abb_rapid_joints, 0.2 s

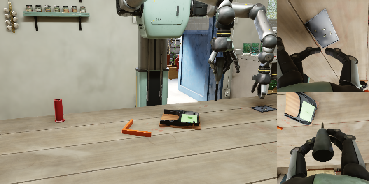R joints 105 -10 -118 64 -68 28 76, 568 84 1030, -2 0 -100, 0 100 0, 27, tips 0 -23 144, 23 18 146, 0 22 146, -23 78 145. L joints 86 69 -123 95 -53 -5 -95, 428 468 828, 0 0 -100, 86 -50 0, 9, tips 0 15 129, 23 -103 129, 0 -12 130, -23 -103 129. Torso joints 825. Base. Camera 1482 -562 1211, -93 27 -26, 28 96 0
T_ROB_R: MoveAbsJ [105.3,-10.4,-117.9,64.2,-68.0,27.8,75.9], vmax, fine, tool0;
T_ROB_R: g_MoveTo 26.7;
T_ROB_R: Set_thumb [0.0,-22.6,144.1];
T_ROB_R: Set_index [23.0,18.4,146.2];
T_ROB_R: Set_middle [0.0,21.7,146.4];
T_ROB_R: Set_ring [-23.0,78.0,144.8];
T_ROB_L: MoveAbsJ [85.5,69.3,-122.9,95.4,-53.0,-4.9,-95.2], vmax, fine, tool0;
T_ROB_L: g_MoveTo 9.1;
T_ROB_L: Set_thumb [0.0,14.6,128.7];
T_ROB_L: Set_index [23.0,-102.7,128.9];
T_ROB_L: Set_middle [0.0,-12.3,130.5];
T_ROB_L: Set_ring [-23.0,-102.6,129.1];
Set_torso [824.7];
Set_base [0.0,0.0,0.0];

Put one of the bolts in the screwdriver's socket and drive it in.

T_ROB_R: MoveAbsJ [105.4,-10.3,-117.9,64.2,-68.1,27.9,75.9], vmax, fine, tool0;
T_ROB_R: g_MoveTo 12.0;
T_ROB_R: Set_thumb [0.0,4.5,133.0];
T_ROB_R: Set_index [23.0,-5.5,135.3];
T_ROB_R: Set_middle [0.0,-2.9,136.4];
T_ROB_R: Set_ring [-23.0,77.8,144.8];
T_ROB_L: g_MoveTo 9.2;
T_ROB_L: Set_thumb [0.0,14.4,128.7];
T_ROB_L: Set_index [23.0,-102.6,128.7];
T_ROB_L: Set_middle [0.0,-12.5,130.6];
T_ROB_L: Set_ring [-23.0,-103.1,129.4];
Set_base [0.0,-0.2,0.0];
